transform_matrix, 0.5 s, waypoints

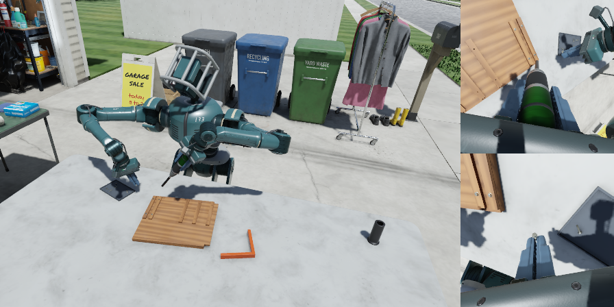R 357 -171 69, -21 26 -94, 37 -87 -33, 2. L 388 77 244, 0 -57 -82, -47 -72 51, 35. Base. Camera 1360 533 930, -83 -21 -51, -27 96 4
right matrix: 0.906 0.367 -0.211 0.357 0.414 -0.871 0.265 -0.171 -0.087 -0.327 -0.941 0.069; gripper: 0.002
left matrix: 0.882 -0.472 0.001 0.388 -0.386 -0.723 -0.573 0.077 0.271 0.505 -0.819 0.244; gripper: 0.035
base: 0.000 0.000 0.000

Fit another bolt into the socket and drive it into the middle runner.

right matrix: 0.486 0.870 -0.087 0.373 0.842 -0.439 0.313 -0.108 0.234 -0.226 -0.946 0.083; gripper: 0.000
left matrix: 0.882 -0.471 0.001 0.388 -0.385 -0.722 -0.575 0.077 0.271 0.507 -0.818 0.245; gripper: 0.000
